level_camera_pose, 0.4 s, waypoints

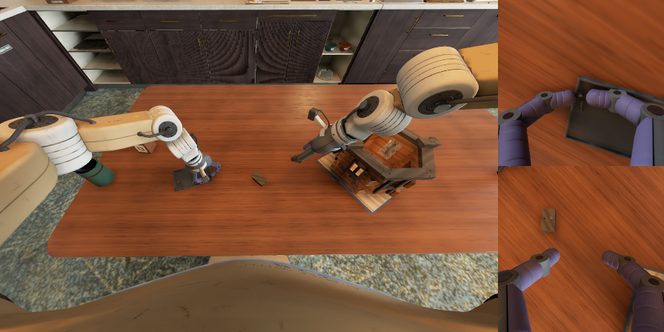R 163 404 331, -33 88 34, 71 -1 71, 48, tips 0 -32 146, 0 32 146. L -158 582 345, 15 98 10, -82 18 -54, 10, tips 0 14 130, 0 -13 131. Base. Head 0 55. Camera 586, 0 82 57, 100 0 0
R541601333467588534571499571048t500500500i500500500 L460645336515598510418518446010t500500500i500500500 B500500500 E500500

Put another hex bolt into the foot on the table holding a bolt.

Rt500500501i500500499 L460645336516598510419519445000t500494501i500507500
